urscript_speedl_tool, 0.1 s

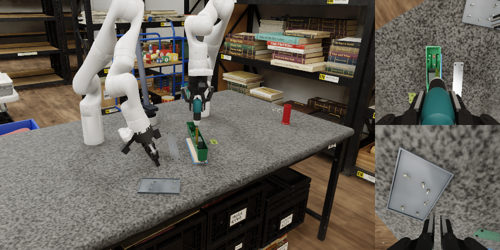R -114 547 1014, 32 94 9, -41 6 91, 9. L 42 391 1185, 0 100 0, -99 0 -15, 37. Camera 628, 0 37 93, 100 -1 0

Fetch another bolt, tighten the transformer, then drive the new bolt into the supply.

speedl(in_tool([0.015, -0.058, 0.015, 0.09, 0.27, 0.94]), a=5) # right
rq_move(227) # right
speedl(in_tool([0.000, 0.000, 0.000, 0.00, 0.00, 0.00]), a=5) # left
rq_move(174) # left
